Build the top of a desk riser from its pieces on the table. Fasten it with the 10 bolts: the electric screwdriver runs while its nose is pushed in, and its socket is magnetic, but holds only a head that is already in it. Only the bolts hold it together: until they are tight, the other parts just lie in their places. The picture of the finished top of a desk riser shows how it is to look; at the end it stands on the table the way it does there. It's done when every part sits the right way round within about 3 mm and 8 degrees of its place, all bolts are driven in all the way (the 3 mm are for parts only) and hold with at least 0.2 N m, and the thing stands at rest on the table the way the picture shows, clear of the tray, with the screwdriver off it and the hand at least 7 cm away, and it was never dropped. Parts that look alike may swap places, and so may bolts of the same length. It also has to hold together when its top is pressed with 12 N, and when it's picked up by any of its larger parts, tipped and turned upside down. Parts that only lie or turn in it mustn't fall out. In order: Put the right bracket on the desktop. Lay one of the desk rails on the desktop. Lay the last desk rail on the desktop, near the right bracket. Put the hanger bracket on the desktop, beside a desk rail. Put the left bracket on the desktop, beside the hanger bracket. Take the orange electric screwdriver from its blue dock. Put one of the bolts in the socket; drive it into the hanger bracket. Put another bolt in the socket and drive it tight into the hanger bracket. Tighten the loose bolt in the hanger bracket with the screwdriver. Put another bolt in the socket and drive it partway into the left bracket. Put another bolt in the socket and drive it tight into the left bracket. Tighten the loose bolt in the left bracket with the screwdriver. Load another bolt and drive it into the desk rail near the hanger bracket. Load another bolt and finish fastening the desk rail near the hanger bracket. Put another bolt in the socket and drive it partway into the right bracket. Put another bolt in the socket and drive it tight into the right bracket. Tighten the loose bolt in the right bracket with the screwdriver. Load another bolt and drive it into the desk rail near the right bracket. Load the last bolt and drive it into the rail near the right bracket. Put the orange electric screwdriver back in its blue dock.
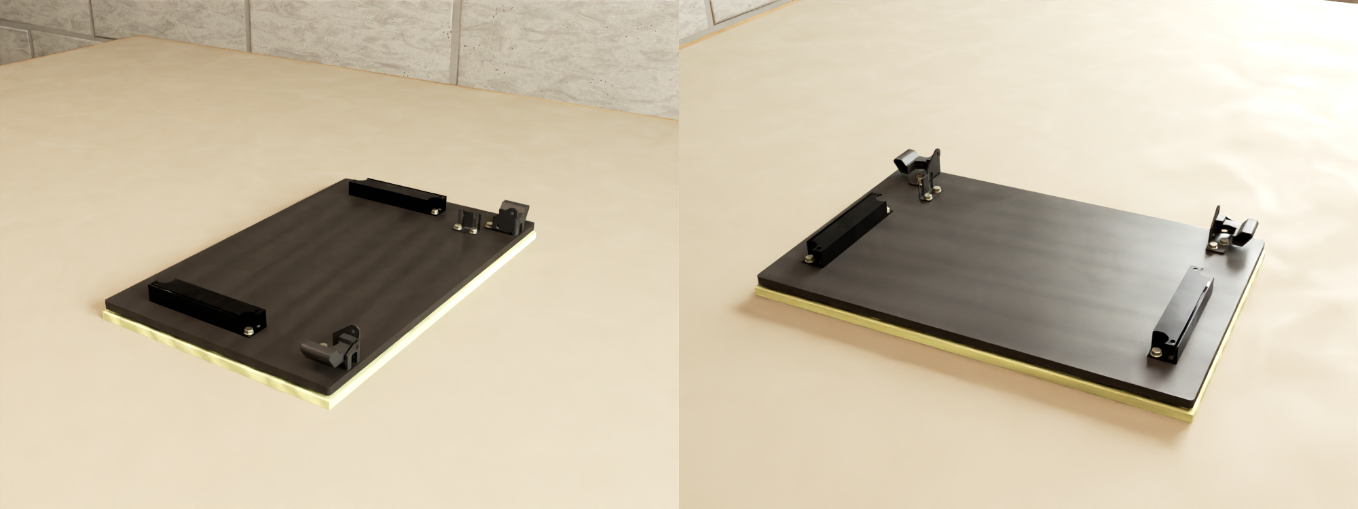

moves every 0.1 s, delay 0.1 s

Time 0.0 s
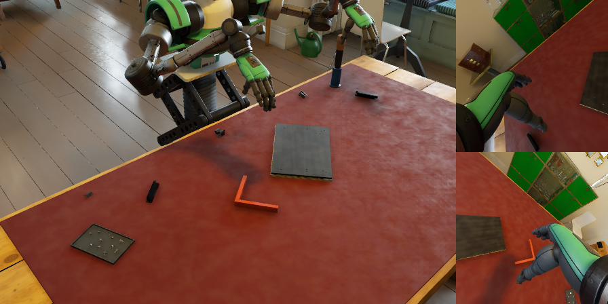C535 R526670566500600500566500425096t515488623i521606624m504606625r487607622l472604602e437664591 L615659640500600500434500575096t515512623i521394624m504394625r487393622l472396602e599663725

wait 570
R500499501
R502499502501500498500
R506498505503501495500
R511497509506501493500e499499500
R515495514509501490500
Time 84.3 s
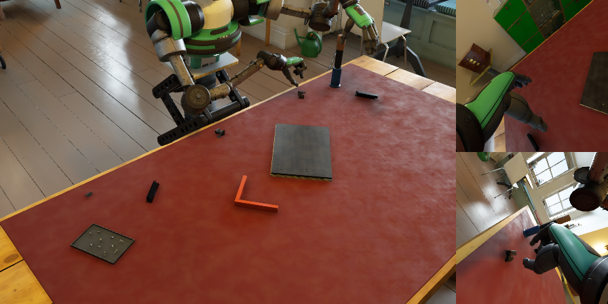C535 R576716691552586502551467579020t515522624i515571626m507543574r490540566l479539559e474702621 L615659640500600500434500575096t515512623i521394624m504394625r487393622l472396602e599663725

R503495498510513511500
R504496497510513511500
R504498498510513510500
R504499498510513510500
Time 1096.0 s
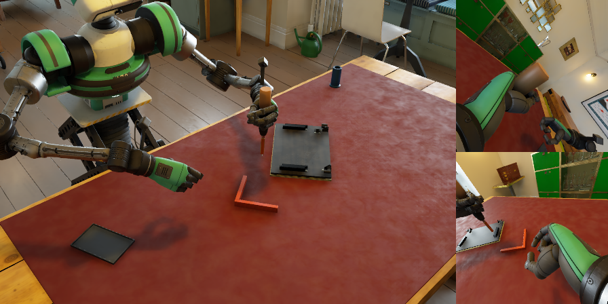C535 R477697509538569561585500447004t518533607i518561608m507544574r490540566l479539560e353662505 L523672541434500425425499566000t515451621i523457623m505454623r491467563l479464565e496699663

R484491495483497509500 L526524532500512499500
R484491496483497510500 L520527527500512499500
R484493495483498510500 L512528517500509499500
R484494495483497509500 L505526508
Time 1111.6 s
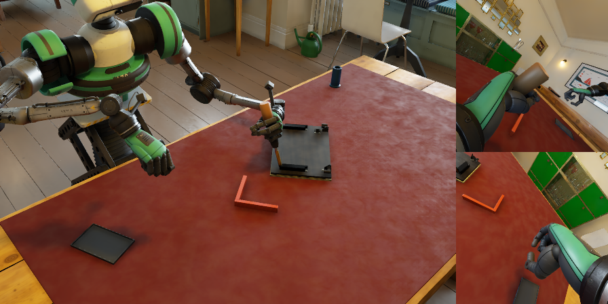C535 R456692501500600500590500457004t518533607i518561608m507544574r490540566l479539560e349648504 L524698565423506436443537573000t515450621i523457623m505454623r491467563l479464566e481711662

L498492502
L500482500
L500476500
L500477500
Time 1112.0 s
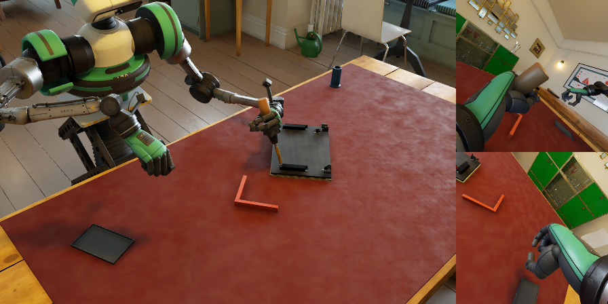C535 R456692501500600500590500457004t518533607i518561608m507544574r490540566l479539560e349648504 L523693566423506436443540572000t515450621i523456623m505454623r491467563l479464565e480711663

L500483500
L500491500
hold
hold
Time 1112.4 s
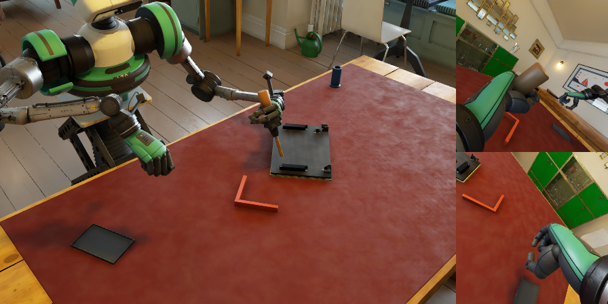C535 R456692501500600500590500457004t518533607i518561608m507544574r490540566l479539560e349648504 L523688565423506436443540572000t515450621i523456623m505454623r491467563l479464565e482710664

hold
hold
hold
hold
hold
hold
hold
hold
hold
hold
hold
hold
hold
hold
hold
hold
hold
hold
hold
hold
hold
hold
Li495511494
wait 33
B500503500
B500509500
B500518500
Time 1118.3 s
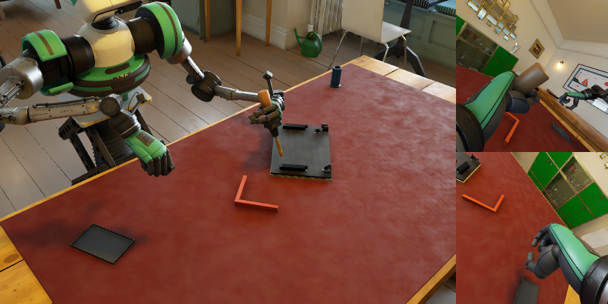C535 R456692501500600500590500457004t518533607i518561608m507544574r490540566l479539560e349648505 L523688566423506436443540572000t515450621i523457623m505454623r491467563l479464565e482710664

B500526500
B500533500
B500540500
B499546500
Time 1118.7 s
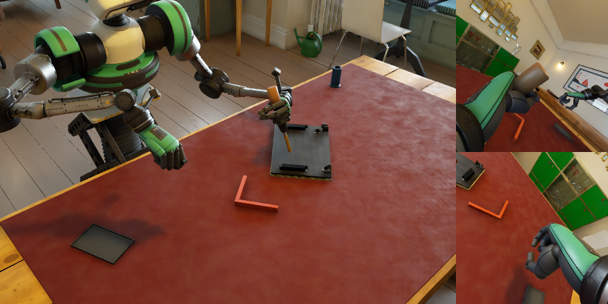C535 R465692509500600500590500457004t518533607i518561608m507544574r490540566l479539560e356648511 L532688573423506436443540572000t515450621i523457623m505454623r491467563l479464565e489710670

B499552500
B500556500
B500561500
B500563500
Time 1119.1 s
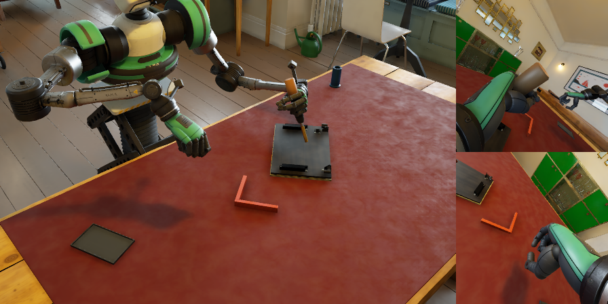C535 R482692524500600500590500457004t518533607i518561608m507544574r490540566l479539560e372648525 L549688588423506436443540572000t515450621i523457623m505454623r491467563l479464565e505710684

B499565500
B499565500
B499565499
B500564499
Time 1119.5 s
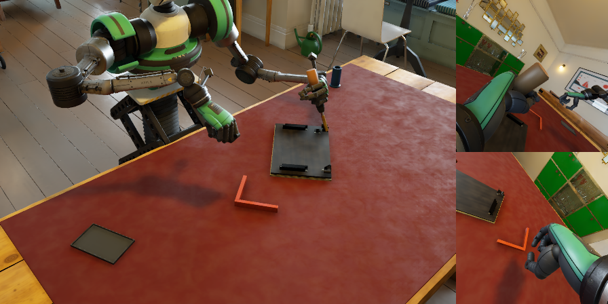C535 R502692542500600500590500457004t518533607i518561608m507544574r490540566l479539560e392648543 L569688606423506436443540572000t515450621i523457623m505454623r491467563l479464565e525710702

B500561500
B500557500
B500553500
B500548500
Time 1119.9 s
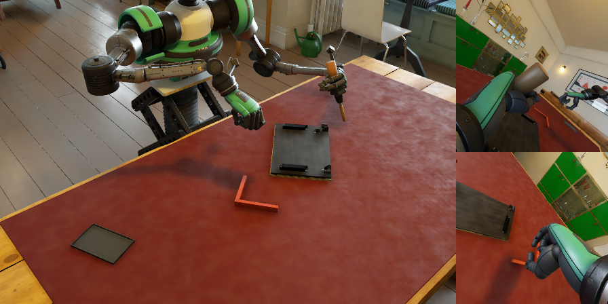C535 R521692558500600500590500457004t518533607i518561608m507544574r490540566l479539560e411648560 L588688623423506436443540572000t515450621i523457623m505454623r491467563l479464565e544710719

B500541500
B500534500
B499527500
B499519500
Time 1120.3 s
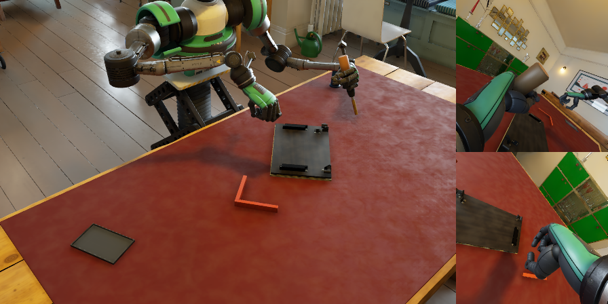C535 R533692569500600500590500457004t518533607i518561608m507544574r490540566l479539560e424648572 L600688634423506436443540572000t515450621i523457623m505454623r491467563l479464565e558710731

B500510500
hold
hold
hold
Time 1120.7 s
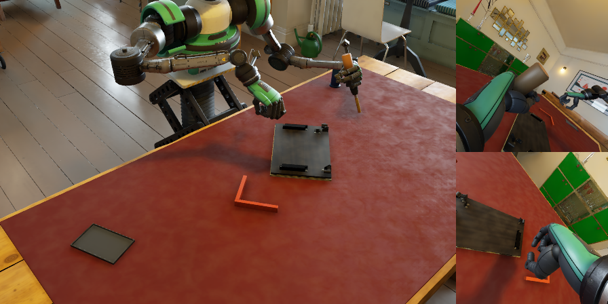C535 R536692572500600500590500457004t518533607i518561608m507544574r490540566l479539560e428648575 L603688636423506436443540572000t515450621i523457623m505454623r491467563l479464565e561710734

hold
hold
hold
hold
